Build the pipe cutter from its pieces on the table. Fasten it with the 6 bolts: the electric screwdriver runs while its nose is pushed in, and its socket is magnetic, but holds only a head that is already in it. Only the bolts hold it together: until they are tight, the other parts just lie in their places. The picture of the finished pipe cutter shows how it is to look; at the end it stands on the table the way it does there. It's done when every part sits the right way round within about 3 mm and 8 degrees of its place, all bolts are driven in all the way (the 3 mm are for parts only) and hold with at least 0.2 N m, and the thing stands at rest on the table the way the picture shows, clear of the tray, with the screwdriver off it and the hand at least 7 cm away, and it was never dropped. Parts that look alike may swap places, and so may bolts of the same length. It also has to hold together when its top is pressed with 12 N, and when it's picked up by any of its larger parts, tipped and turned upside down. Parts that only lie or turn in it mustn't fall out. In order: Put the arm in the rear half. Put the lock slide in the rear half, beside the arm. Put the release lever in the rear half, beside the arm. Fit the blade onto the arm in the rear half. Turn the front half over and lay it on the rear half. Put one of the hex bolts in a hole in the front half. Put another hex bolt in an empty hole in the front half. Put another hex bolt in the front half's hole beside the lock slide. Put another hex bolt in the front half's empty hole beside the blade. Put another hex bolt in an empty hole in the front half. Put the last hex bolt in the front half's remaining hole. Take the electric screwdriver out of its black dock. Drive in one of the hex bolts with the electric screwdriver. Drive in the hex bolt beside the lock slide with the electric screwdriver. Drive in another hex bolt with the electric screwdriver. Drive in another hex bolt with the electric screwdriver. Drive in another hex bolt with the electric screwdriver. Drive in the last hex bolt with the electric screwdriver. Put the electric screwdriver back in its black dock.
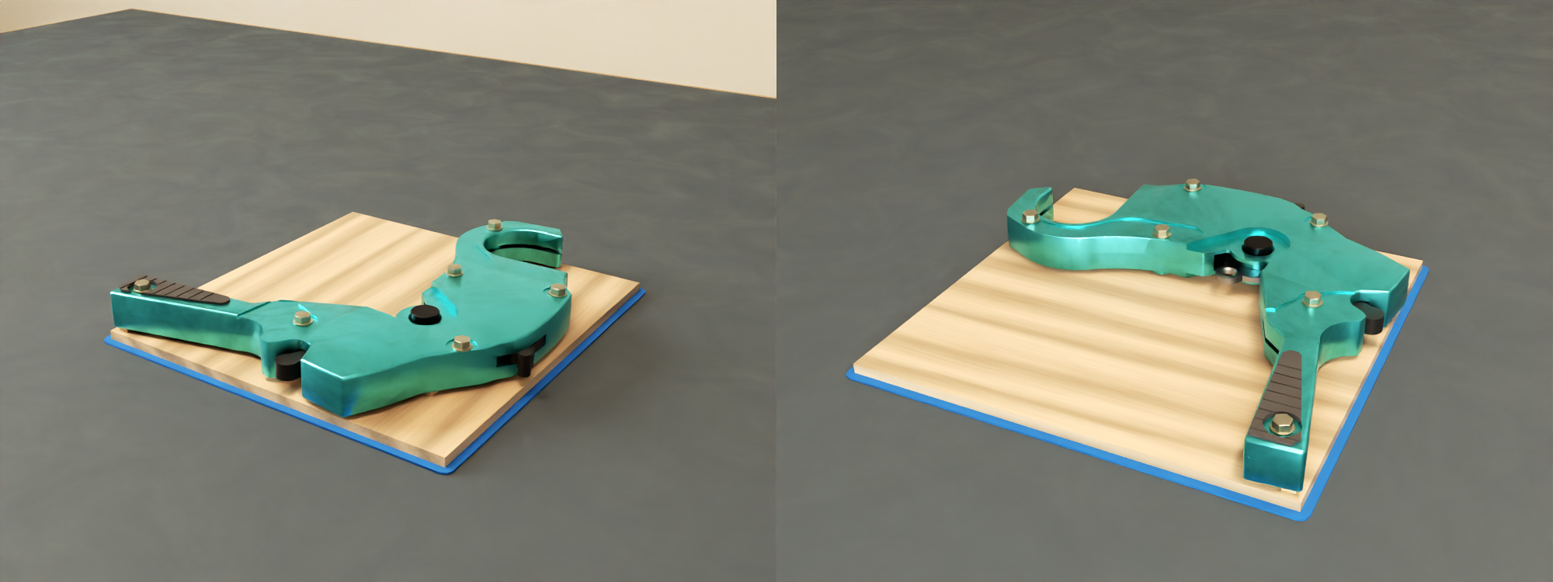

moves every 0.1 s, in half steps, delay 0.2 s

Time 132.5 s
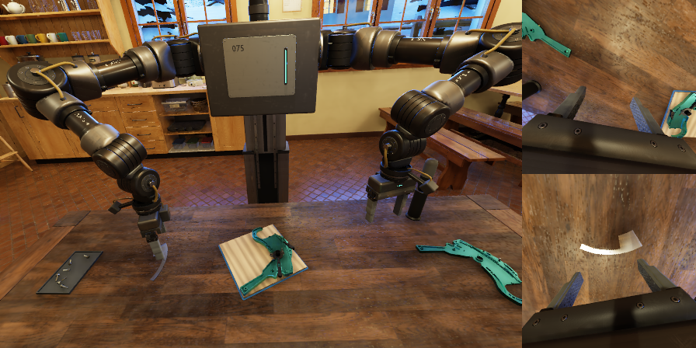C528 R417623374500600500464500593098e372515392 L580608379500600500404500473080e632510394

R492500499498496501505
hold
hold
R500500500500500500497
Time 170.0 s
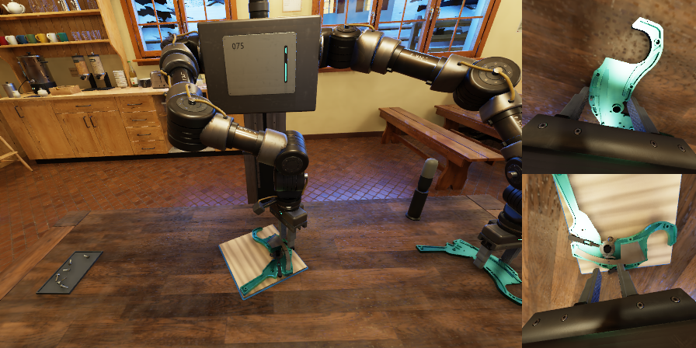C528 R513627377498600498447501585029e459534377 L654639363501600500401501490068e639527406

L484424502501496504500
L465424504501492512500
L437444507502486519500
L411466509504482525500
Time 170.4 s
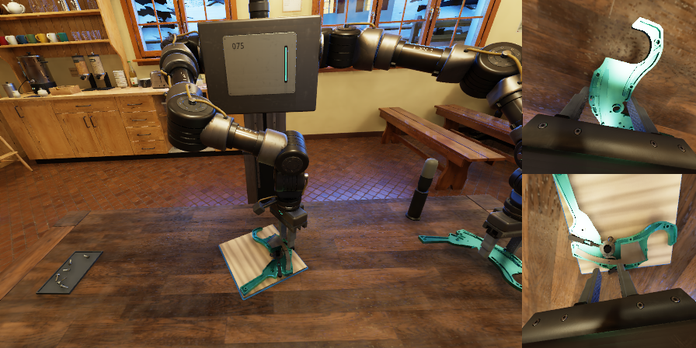C528 R513627377498600498447501585029e459534377 L650625363497600499401497487068e644517411

L396478513505480529500e510490513
L390482515508478532500
L387484518508476532500
L386486516508478532500
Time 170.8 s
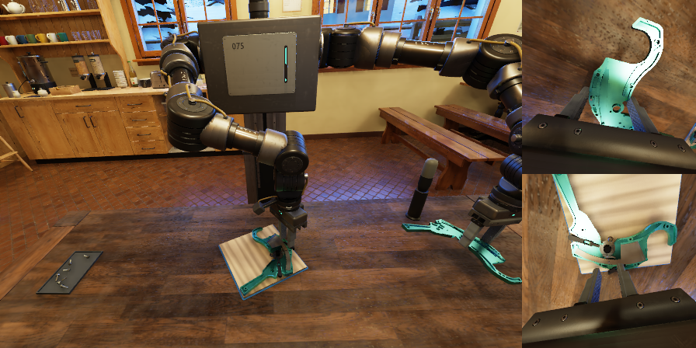C528 R513627377498600498447501585029e459534377 L630620365478598501406479472068e647515415

L386484514509478534500
L385482512512478534500
L385482512513480533500
L385484512513480533500
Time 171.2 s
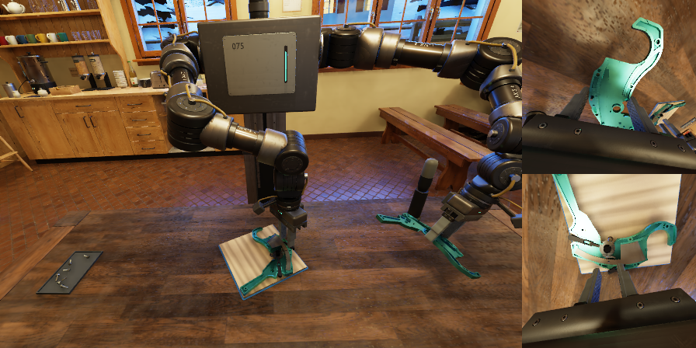C528 R513627377498600498447501585029e459534377 L606616367456590501419461456068e647518417

L386484514514480534500e495518497
R496498501499500493506 L387482515516480533500
R484494500501502479500 L387480515518482532500
R472486499500506462512 L386480514519484534500
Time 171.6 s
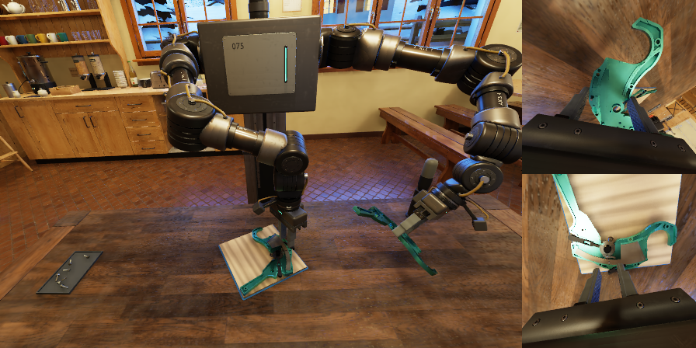C528 R513627377500600498447502585034e458534377 L582613369436577501438450440068e646522417

R460478501499508444500 L386478514519484534500
R454472503500508436511 L386476514520484532500
R450466504502508432500 L389476514519486531500
R448464502503508429511 L389478514520488532500
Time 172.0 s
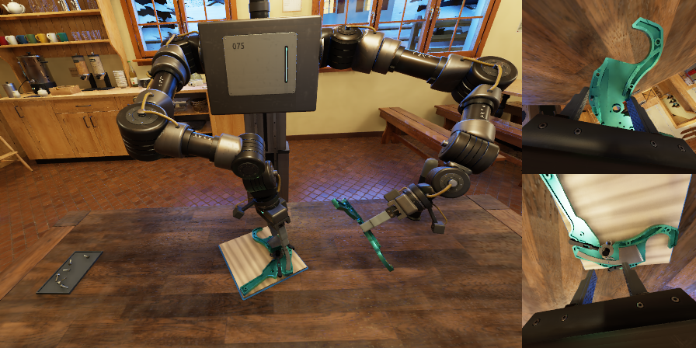C528 R506623377534594498455519587058e423540376 L559609372420560503458447427068e643529415

R450464501504508428500e322546604 L392478514522488534500e469550484
R447464501504508428511 L392480514523488533500
R444462501504506428500 L390480515523490533500
R444460501504506428512 L389480514523492533500
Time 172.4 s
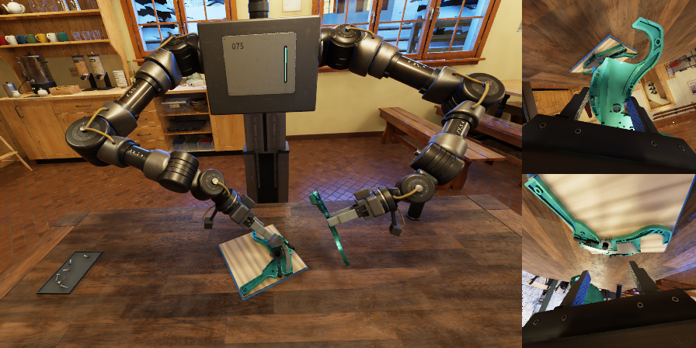C528 R495615378575566498474533590080e386549395 L536604374408540503476452416068e637539412

R444458501506504427500 L392478511523494533500
R449460500505502432506 L395478512523494533500
R464466500505502445500 L399478514524496530500
R491476502505500461500 L409478513521498527500e441556493
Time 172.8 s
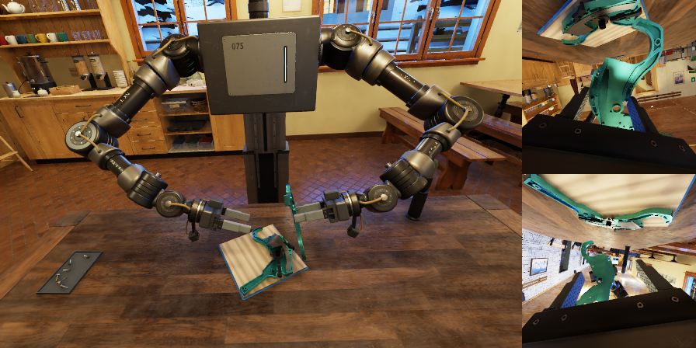C528 R485608378596527497492537593098e374555410 L515600376402520503489461408068e629550410

R521488501503500478500 L432484510516498520500
R540496499501500489500 L457490506511498514500
R544500498e529516485 L482496504
R537500499 L494498502
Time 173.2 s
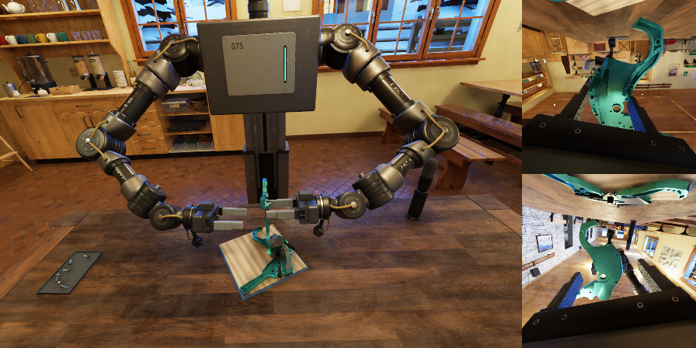C528 R486604378600503497501535594098e376563417 L497596378400501503497474403068e616564408

R519500498 L500498500498500501500
hold
hold
hold
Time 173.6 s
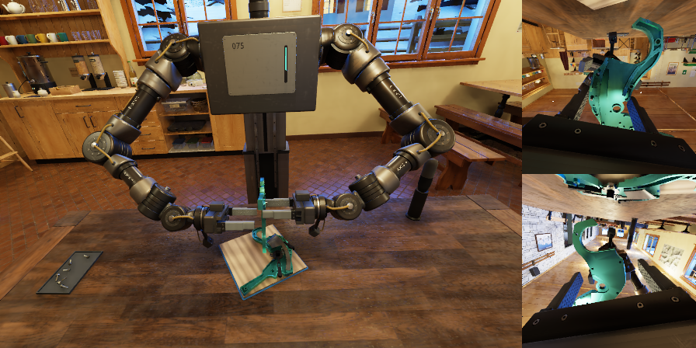C528 R491604377600502497502535594098e379564415 L497596378400500503497474403068e615564408

L501500502
hold
hold
hold
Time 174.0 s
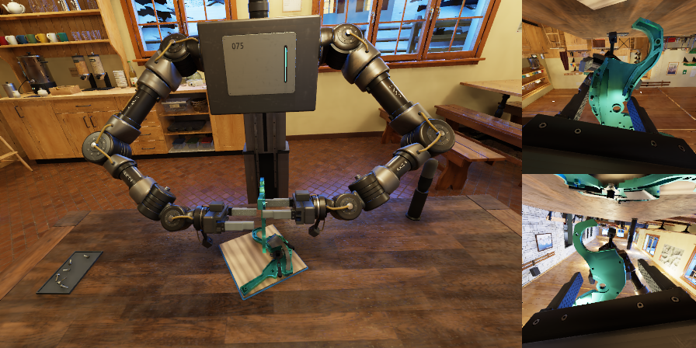C528 R491604377600502497502535594098e379564415 L497596379400500503497474403068e615564409

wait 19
R503498500500500500482
R514496499499502498500
R523494497500504497478
R523494497
R520496497
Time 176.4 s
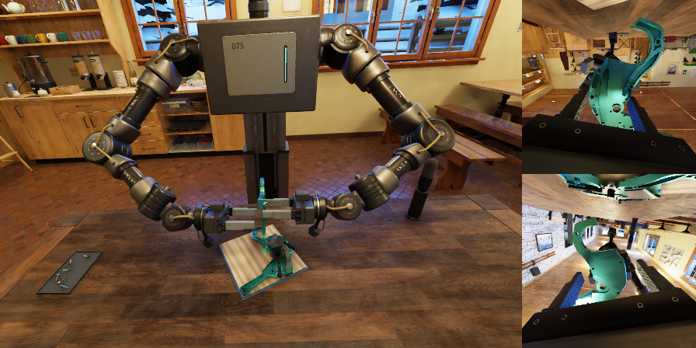C528 R493603377600502496503535594080e380565415 L497596379400500503497474403068e615564409

R517498499
R514498499
hold
hold
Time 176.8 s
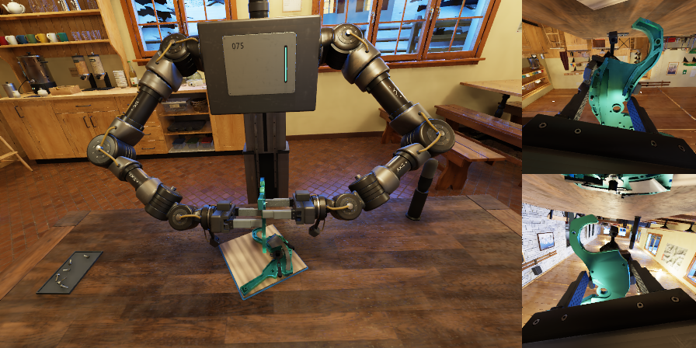C528 R497603377600501496504535594076e383566414 L497596379400500503497474403068e615564409

R500500500500500500460
R500500500500500500460
R501500502500500500460
R500500500500500500490
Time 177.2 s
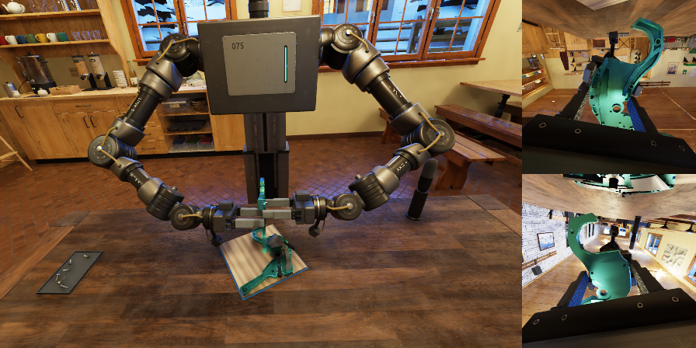C528 R498602376600501496504535594074e383566414 L497596379400500503497474403068e615564409

R500500500500500500490
R500500500500500500490
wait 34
L500498500500500500514
L500498500500500500511
L500500500
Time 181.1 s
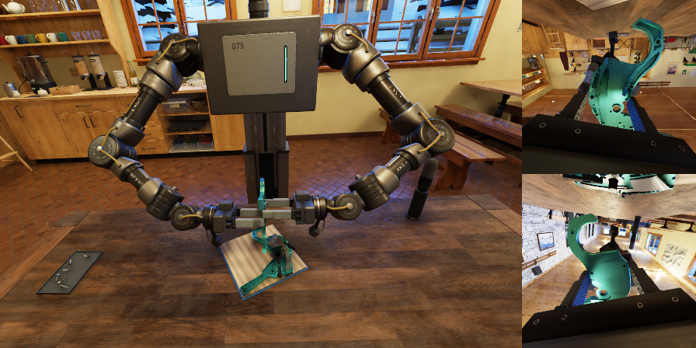C528 R498603376600501496504534594068e383566414 L497596379400500503497474403072e615564409

hold
L508500501
L524500499
L543502497500500500507
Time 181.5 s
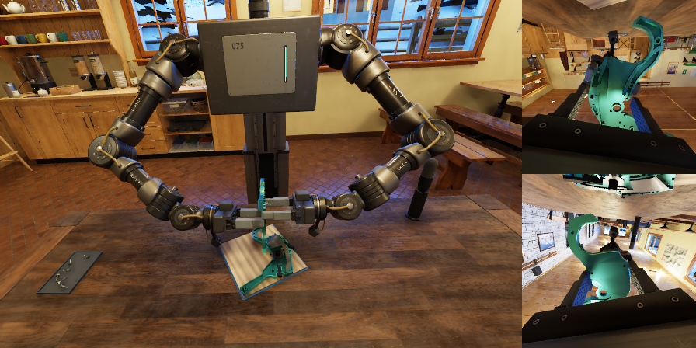C528 R498603376600501496504534594068e383566414 L497596378400500503497474403079e615564409

R501498502 L562502497
L577504498500500497515
L587504495500500490500
L590508495498500478500
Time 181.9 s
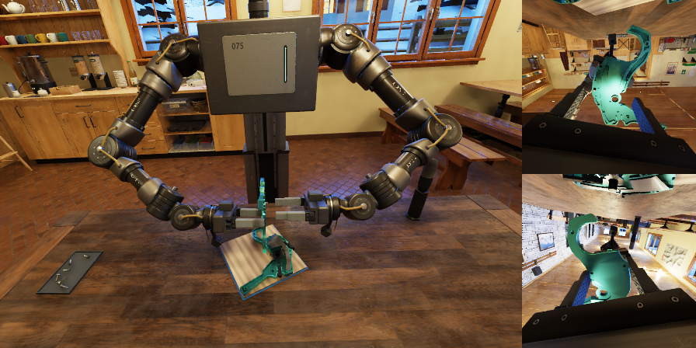C528 R498603377600501496504534594068e383566414 L509597378400501502497474403094e623560412

L588514499497502461500
R501502502505500506500 L585518502498502448495e556412497
R505510503516500518500 L584520503497500438500
R509512505529500531500 L584520503496500434493
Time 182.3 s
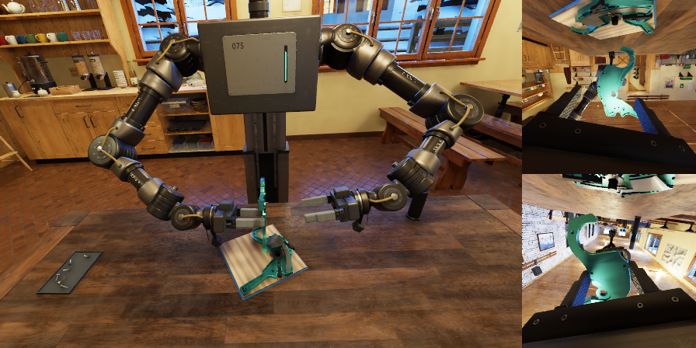C528 R498603377600503496503533594068e383566413 L528599378404527503490475404094e636545414

R515512509539502540500 L588520505498502433500
R515506509543506548500 L589520503498502433500
R513502510544510552500e511452443 L591520502498500433500
R513504510542514551500 L591518499498500433496
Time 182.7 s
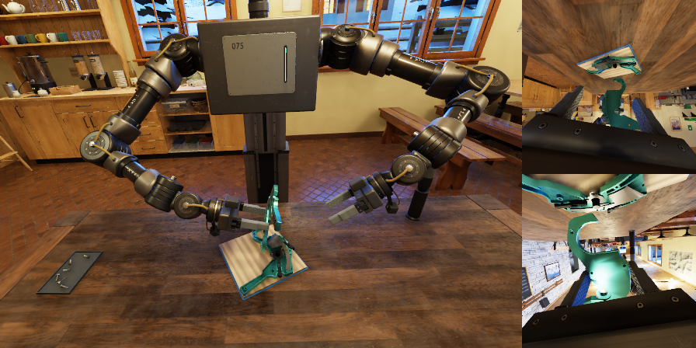C528 R501606378595532498500507600068e382560407 L547604379427568502480481404087e642530414

R511514511541518552500 L593516498498500433500
R509522511538522551500 L591514499498502433500e472466448
R509526508535524551500 L591510499498502433500
R509528508532528554500 L578504499498500443497
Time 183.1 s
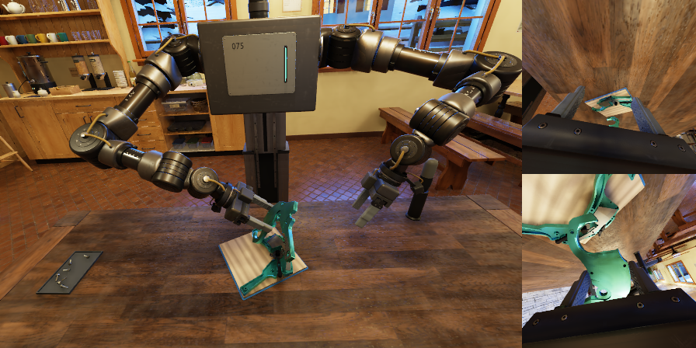C528 R503609381575566502516479596068e391551393 L567607379467594501473492404083e640522407

R507528509531532555500e611458428 L558502500499500457500e464476452
R507526509525534554500 L536502500499500473500
R507528509522536557500
R507528509518536555500e643458461
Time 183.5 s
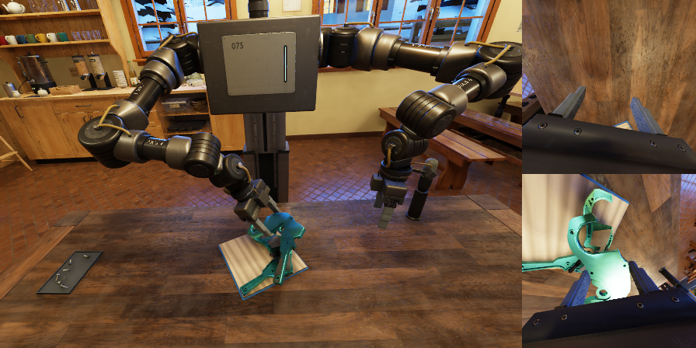C528 R504615382544590505548472583068e414543380 L580608379498600500472500404080e634517398

R507528512513538556500e652442470 L500500500
R506530511509538554500e656436481
R506530511505536552500e648456503
R503532508501526537500
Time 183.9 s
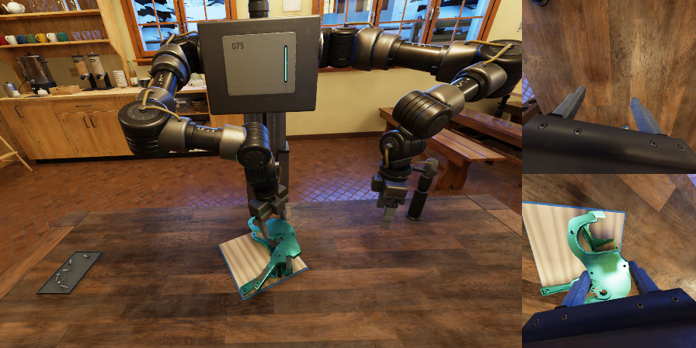C528 R505621384506600508577490563068e445532374 L580608379500600500472500404080e634517397

R501538507499514518500 L498498501
R498534504499504506500
R498516501
R500504500500500500500
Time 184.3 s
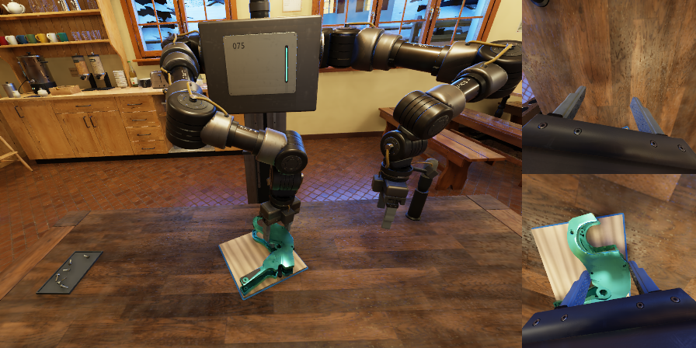C528 R506629385489599509585505553068e460534377 L580608379499600500472500404080e634517397

hold
hold
hold
R498498501
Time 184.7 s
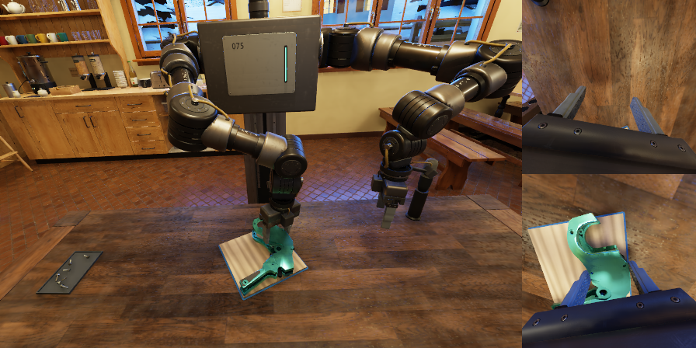C528 R506630385489599509585505553068e460534378 L580608379499600500472500404080e634517397

hold
hold
hold
hold
hold
